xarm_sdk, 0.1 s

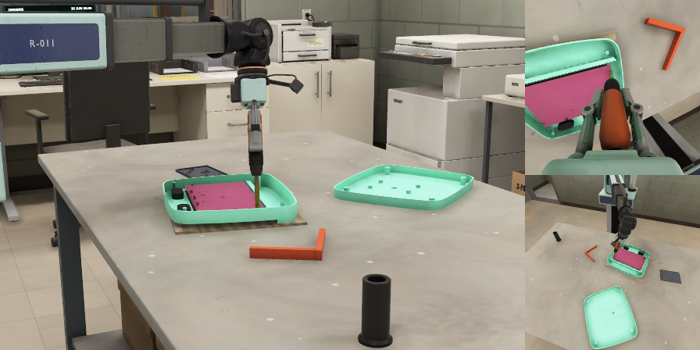R 680 198 163, -8 -24 -97, -34 -91 25, 30. Base. Camera 55 -1239 473, 40 89 -23, 91 -41 -1
arm.set_servo_cartesian([680.1, 197.9, 162.7, 165.4, -0.6, -20.6])
arm.set_gripper_position(265)
base.move(0.0, 0.0, 0.0)

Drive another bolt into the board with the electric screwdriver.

arm.set_servo_cartesian([677.9, 192.9, 157.6, 166.5, -0.6, -20.6])
arm.set_gripper_position(172)
